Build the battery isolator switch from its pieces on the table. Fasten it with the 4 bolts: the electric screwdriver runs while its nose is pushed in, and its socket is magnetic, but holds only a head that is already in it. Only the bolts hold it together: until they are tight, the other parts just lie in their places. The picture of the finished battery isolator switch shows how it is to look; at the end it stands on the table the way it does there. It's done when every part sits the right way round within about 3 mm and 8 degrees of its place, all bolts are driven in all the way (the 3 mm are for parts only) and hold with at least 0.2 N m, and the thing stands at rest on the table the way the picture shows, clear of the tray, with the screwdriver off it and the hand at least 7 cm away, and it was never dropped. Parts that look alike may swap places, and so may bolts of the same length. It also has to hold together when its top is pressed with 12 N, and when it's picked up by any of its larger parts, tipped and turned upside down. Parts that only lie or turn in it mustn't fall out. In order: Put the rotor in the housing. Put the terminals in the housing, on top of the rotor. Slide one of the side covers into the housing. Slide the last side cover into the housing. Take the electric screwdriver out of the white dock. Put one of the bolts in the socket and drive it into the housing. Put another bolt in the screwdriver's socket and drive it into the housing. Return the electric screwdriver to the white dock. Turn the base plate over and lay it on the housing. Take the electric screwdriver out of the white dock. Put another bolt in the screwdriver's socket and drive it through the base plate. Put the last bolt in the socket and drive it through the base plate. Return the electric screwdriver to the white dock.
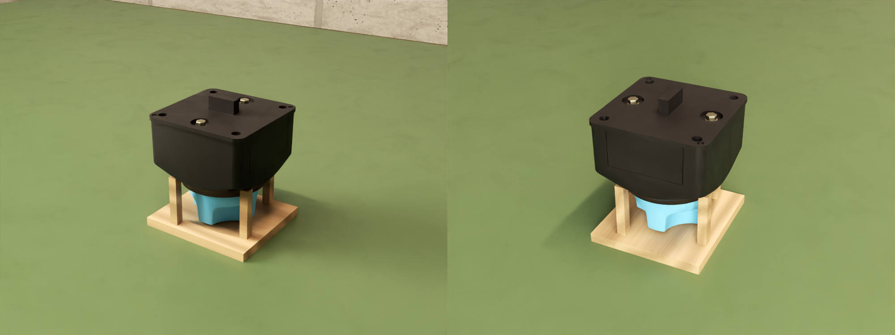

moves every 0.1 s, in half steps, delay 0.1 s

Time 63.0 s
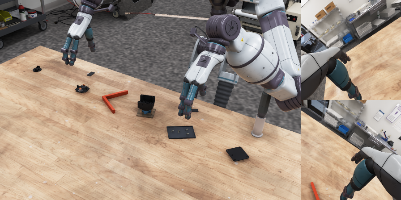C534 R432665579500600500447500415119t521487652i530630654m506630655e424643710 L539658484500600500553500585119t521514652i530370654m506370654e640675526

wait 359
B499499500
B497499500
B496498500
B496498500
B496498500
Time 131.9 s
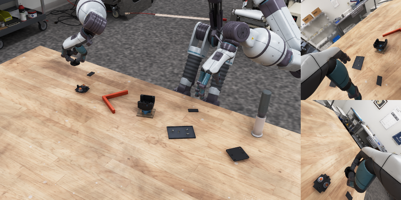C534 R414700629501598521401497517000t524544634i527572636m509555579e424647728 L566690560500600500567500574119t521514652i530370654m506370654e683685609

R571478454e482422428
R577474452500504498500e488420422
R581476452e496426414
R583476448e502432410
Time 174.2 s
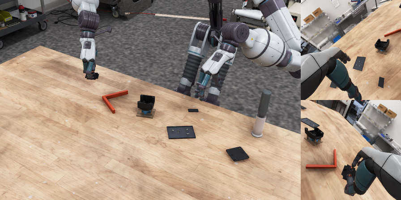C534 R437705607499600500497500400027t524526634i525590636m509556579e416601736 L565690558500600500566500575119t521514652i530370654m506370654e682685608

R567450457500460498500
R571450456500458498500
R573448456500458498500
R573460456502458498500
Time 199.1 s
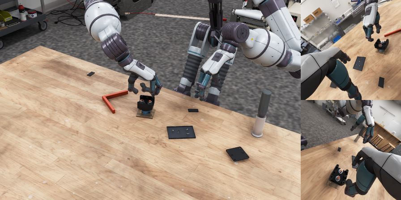C534 R498702563502600502597499476036t523520640i523597642m509555592e436619666 L565690558500600500566500575119t521514652i530370654m506370654e682685608

hold
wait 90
Li499500500m500503500
Li497500500m500524497
Li494500500m501557479
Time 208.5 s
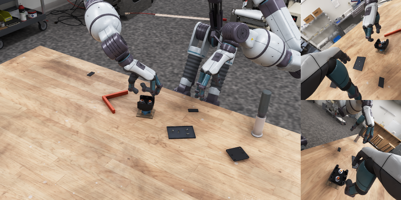C534 R499702563502600502597499476036t523520640i523597642m509555592e436619666 L565690558500600500566500575119t521514652i529370654m506372654e682685608

Li493500499m502568451
Lm502548445
Lm502520461
hold
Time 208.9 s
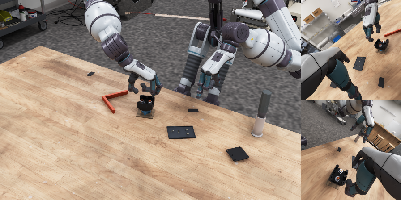C534 R499702563502600502597499476036t523520640i523597642m509555592e436619666 L565690558500600500566500575085t521514652i522374654m508444603e682685608

Lm500501495
Lm500500498
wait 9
Rt500501498i500498498 Lt500499500i499501500
R500496500t501504493i502495493 L500498500t500496501i499505500
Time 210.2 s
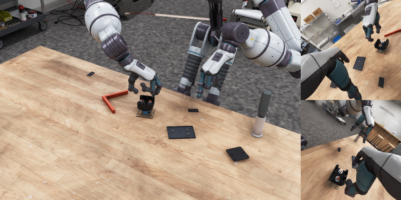C534 R499702563502600502597499476036t523520640i523597642m509555592e436619666 L565690558500600500566500575083t521514652i522375654m508446593e682685608

R500490502t501508494i502492494 L500494500t500493501i500507500
R508480510500504500500t501510495i502491496 L498494498t500491501i500507499
R518472518500510500500t500510498i501491499 L498498496t500489501i500506499
R535468531502518498500t500500499i500499499e481466526 L498504496500502500500t500489500i500507499
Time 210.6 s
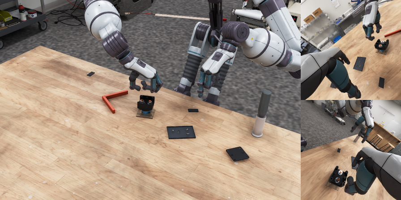C534 R499700564502600502597499475025t524527634i525589635m509555592e435617667 L565690558500600500566500575071t522507653i522384655m508446593e682685608

R547470543502524498500t500502499i500496498m500500497 L498506496t500489500i500508500
R561472553502530496500t501509497i501491496m500499496 Lt500489500i500510500
R569478561504532496500t501512497i502488497e479454534 L500504500t500489500i500511500
R575478562504536494500t501510497i501491497m500500496 Lt500489500i500511500
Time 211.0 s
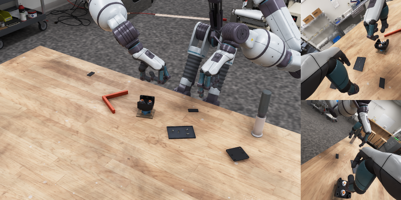C534 R508694572503600503591498459016t524533632i526582633m509555590e431610673 L565690557500600500567500574053t522493653i522394655m508446593e682685608

R577476562504538494500t500496503i499506504m500500503e490426516 Lt499490500i500511500
R573482560504536494500t499493503i498508504m500500503 Lt500490500i501511500
R565482553502532496500t499493503m500500505 Lt500491500i501511500
R557490541502530496500e510448492 Lt500491500i501511500
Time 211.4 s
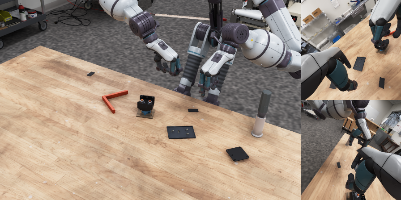C534 R526690586508600505576497435012t524535633i526582635m509554591e429596676 L565691557500600500567500574031t521479653i522409655m508446593e682685608

R551506529504532496500e504502494 L500500500t500490500i501511500
R546520519506534496500e496562500 Lt500490500i501510500
R540540499504542496500 Lt500489500i500505500
R538562481504552494500 Lt500496500i500501500
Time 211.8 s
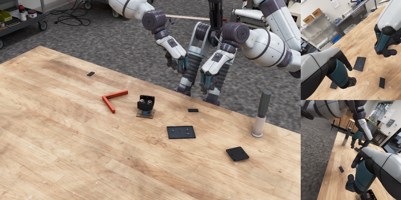C534 R536691592511599505559498419014t524534633i526583635m509554593e430594675 L565690557500600499567500574014t521468654i523422655m508446593e682685608

R535578467504556494500 Lt500494498i501508498m500500498
R531582457502554494500 Lt501484495i503520494m500501496
R525582459502548496500e534636483 Lt503474491i505528489
R519580468502540498500 Lt503476491i505523490m500500496
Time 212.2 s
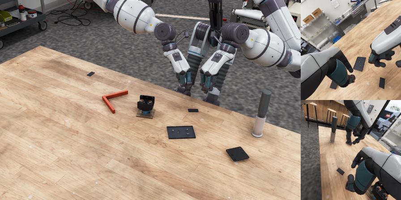C534 R543706585517598503525499403014t524534633i526583635m509554593e433620671 L565691557500600500567500574000t522455651i526436651m508446591e682684608

R511572476500530498500 Lt502484494i502513494m500500496
R508560482500522500500 Lt502488496i502509496m500500496
R502542492 Lt500507503i498487504m500500505
R500526498 Li498487504
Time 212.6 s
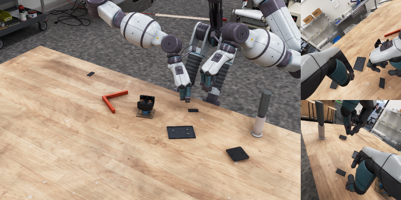C534 R546720580519598502505501400014t524534633i526583635m509554593e439639669 L565690557500600499567500574000t522452650i526437651m509446586e682685608

hold
R498506500
hold
hold
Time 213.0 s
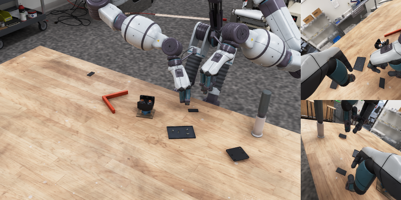C534 R546722580519598501505500400014t524534633i526583635m509554593e441642670 L565691557500600500567500574003t522458653i524425655m509446593e682685608

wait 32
R506506498e504502494
R514514496
R526526491500502500500
R534536489e528532479
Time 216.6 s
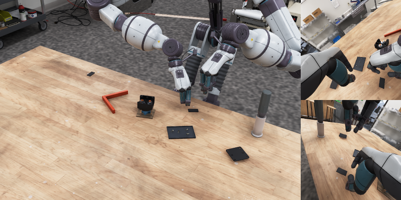C534 R547723580519598501505500400014t524534633i526583635m509554593e441643668 L565691557500600500567500574003t522459653i524425655m509446593e682685608

R534538491
R526532493
R516520498498500498500
R506518500
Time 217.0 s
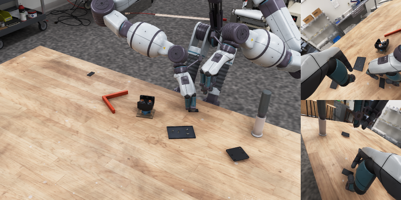C534 R553730578519598501504501400014t524534633i526583635m509554593e447649665 L565691557500600500567500574003t522459653i524425655m509446593e682685608

R500514500
R500514500e504504498
R500512502
R500508502
